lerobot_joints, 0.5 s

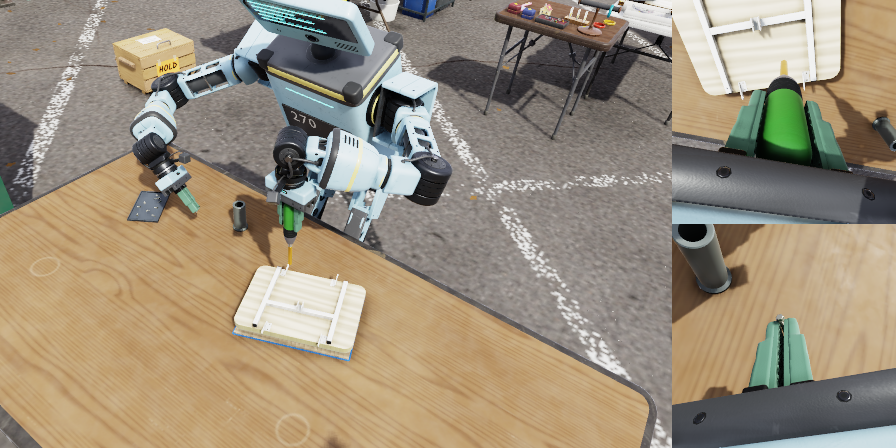R joints 77 52 -65 100 105 -65 91, 470 -170 108, -8 67 -74, 85 43 30, 3. L joints 118 43 -79 99 96 -103 58, 507 222 293, -1 0 -100, 1 -100 0, 33. Torso joints 431. Base. Camera 1232 803 1094, -64 -40 -65, -58 81 7
{"right_j1.pos": 76.9, "right_j2.pos": 52.4, "right_j3.pos": -64.8, "right_j4.pos": 100.0, "right_j5.pos": 104.8, "right_j6.pos": -65.3, "right_j7.pos": 90.9, "right_grip.pos": 2, "left_j1.pos": 118.2, "left_j2.pos": 42.5, "left_j3.pos": -79.4, "left_j4.pos": 98.6, "left_j5.pos": 95.6, "left_j6.pos": -102.9, "left_j7.pos": 57.7, "left_grip.pos": 30, "t1.pos": 431.1, "forward.pos": 0.0, "left.pos": 0.0, "turn_left.pos": 0.0}

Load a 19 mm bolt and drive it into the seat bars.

{"right_j1.pos": 75.7, "right_j2.pos": 39.5, "right_j3.pos": -63.7, "right_j4.pos": 91.5, "right_j5.pos": 119.7, "right_j6.pos": -64.0, "right_j7.pos": 102.3, "right_grip.pos": 5, "left_j1.pos": 120.5, "left_j2.pos": 27.4, "left_j3.pos": -80.2, "left_j4.pos": 96.9, "left_j5.pos": 97.4, "left_j6.pos": -101.9, "left_j7.pos": 71.5, "left_grip.pos": 21, "t1.pos": 429.1, "forward.pos": 0.0, "left.pos": 0.1, "turn_left.pos": 0.0}
